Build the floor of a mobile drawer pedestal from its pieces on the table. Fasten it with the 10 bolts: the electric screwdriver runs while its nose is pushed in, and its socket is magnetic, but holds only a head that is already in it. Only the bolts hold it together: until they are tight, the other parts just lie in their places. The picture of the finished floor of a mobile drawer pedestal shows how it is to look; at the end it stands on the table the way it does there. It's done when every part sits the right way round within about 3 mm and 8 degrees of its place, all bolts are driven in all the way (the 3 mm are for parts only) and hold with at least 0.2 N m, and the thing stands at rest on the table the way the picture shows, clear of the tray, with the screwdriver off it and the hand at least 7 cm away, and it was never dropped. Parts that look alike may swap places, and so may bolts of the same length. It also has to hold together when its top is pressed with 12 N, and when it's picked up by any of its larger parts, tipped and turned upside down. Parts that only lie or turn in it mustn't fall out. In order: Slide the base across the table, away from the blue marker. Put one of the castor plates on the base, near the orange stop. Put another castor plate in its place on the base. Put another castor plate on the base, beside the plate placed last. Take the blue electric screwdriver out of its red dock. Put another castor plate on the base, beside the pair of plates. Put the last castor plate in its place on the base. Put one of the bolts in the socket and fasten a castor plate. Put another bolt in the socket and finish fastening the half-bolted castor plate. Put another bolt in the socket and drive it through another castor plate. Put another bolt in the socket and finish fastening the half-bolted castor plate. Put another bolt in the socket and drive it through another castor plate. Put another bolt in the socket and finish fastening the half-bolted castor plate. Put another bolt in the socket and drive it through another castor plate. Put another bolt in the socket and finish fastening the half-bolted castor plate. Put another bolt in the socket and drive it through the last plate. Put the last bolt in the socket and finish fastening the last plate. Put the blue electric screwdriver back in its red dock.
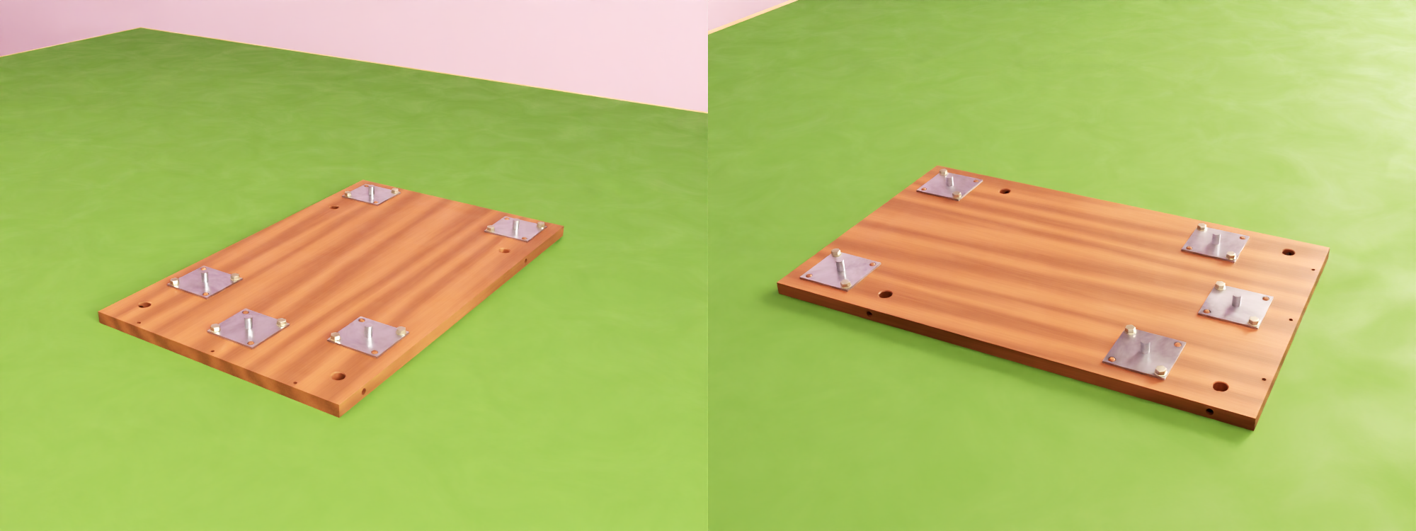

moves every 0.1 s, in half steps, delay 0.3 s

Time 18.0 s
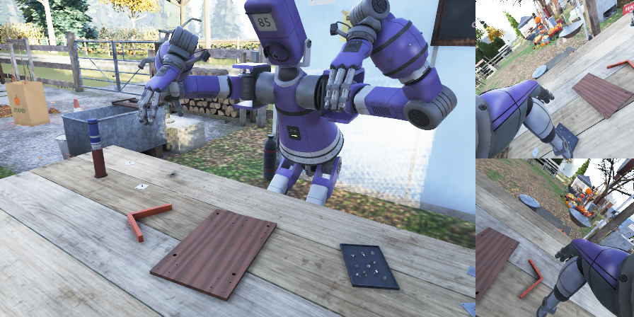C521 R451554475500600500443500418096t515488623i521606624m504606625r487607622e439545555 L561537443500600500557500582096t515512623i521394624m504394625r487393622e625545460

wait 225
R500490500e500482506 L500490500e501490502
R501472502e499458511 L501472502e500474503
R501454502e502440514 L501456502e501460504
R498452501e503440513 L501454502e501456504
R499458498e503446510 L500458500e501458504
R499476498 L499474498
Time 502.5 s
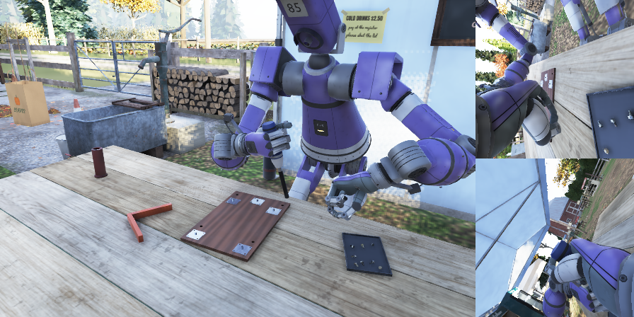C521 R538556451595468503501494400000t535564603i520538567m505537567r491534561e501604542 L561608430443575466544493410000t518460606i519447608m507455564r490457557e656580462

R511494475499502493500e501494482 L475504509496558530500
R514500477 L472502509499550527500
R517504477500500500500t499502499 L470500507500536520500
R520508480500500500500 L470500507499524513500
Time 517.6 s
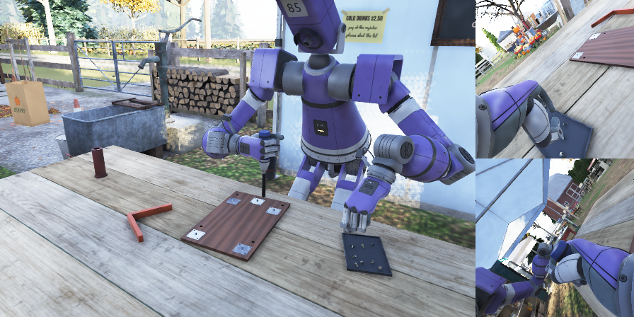C521 R537576486599495516516499401000t534565602i520538568m506537567r491534561e486599574 L573614423500600500576500565004t518467606i518439607m506456574r490460566e655588470

hold
Rt499501499
Rt500501499
hold
Ri501507490
Rr498510492
Rt499502499
R500500500i500507490
R500502497t498502498
R500504497
R499504499m500506491
R500504500r500510493
R500504500t499502499
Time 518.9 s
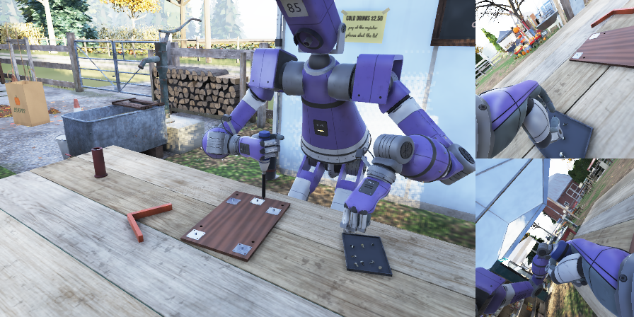C521 R537576485599494516516499401000t535565602i520538568m506537567r490534561e486599574 L573614423500600500576500565004t518467606i518439607m506456574r490460566e655588470

R500504500
R500504500t499503499
R500498500
R500498500i501506490r499510492
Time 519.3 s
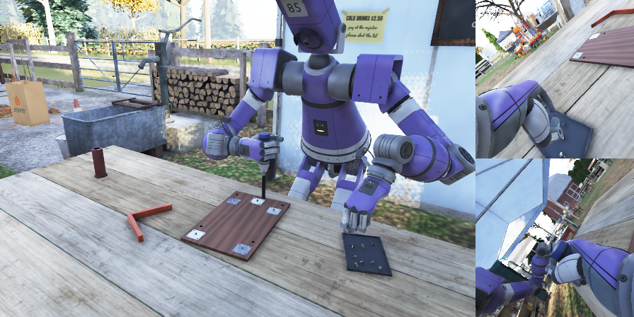C521 R536577485599495516516499401000t534565602i520538568m505537567r491534561e486600574 L573614423500600500576500565004t518467606i518439607m506456574r490460566e655588470

hold
hold
Rt499503498
hold
Ri502507490
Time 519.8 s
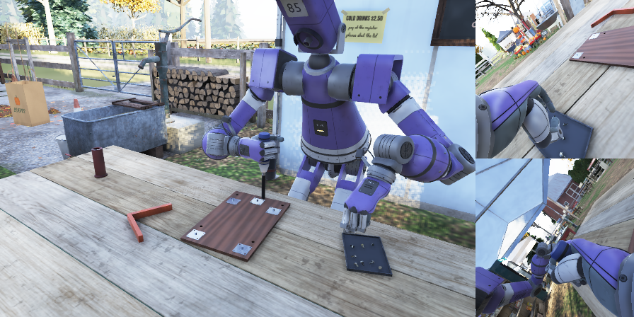C521 R536577485599495516516499401000t534565602i520538568m506537567r491534561e486600574 L573614423500600500576500565004t518467606i518439607m506456574r490460566e655588470

hold
Rt499504497
hold
hold
Rm499507491
Ri501507490
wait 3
Rm500507491
hold
R500500503
hold
R500500503i501507490m501507491
hold
R499500501
hold
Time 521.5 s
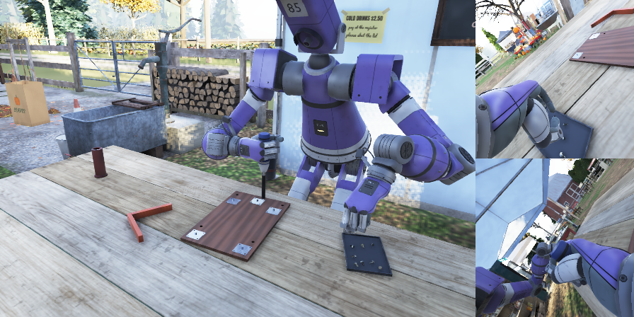C521 R536577486599495516516499401000t535565602i520538567m505537567r491534561e486600574 L573614423500600500576500565004t518467606i518439607m506456574r490460566e655588470

R501500499
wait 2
Ri500507490
hold
R499500501
hold
Rm500507491
